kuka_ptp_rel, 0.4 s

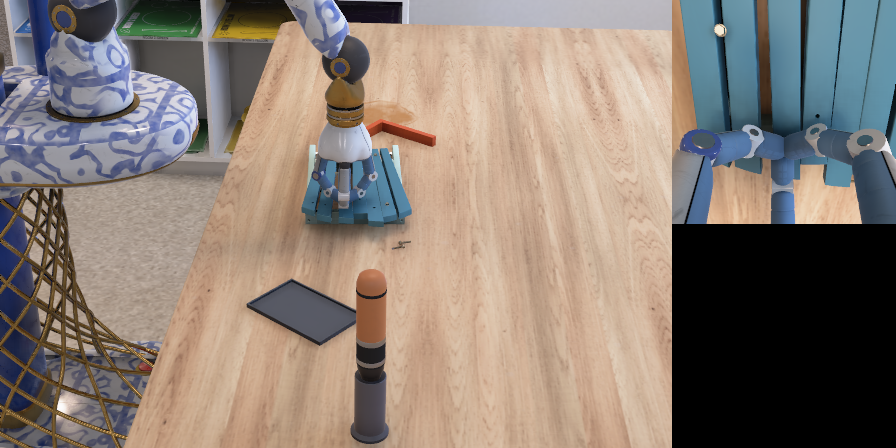R joints 19 43 4 104 -5 33 15, 504 -119 40, -1 1 -100, 90 -44 -1, 0, tips 0 -6 132, 6 3 131, -7 3 132. Torso joints 521. Base. Camera 615 -1759 903, -7 87 -48, 100 8 0

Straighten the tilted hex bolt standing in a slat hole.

PTP_REL {A1 -2.62, A2 3.44, A3 -1.57, A4 -7.16, A5 -0.97, A6 10.11, A7 1.62}
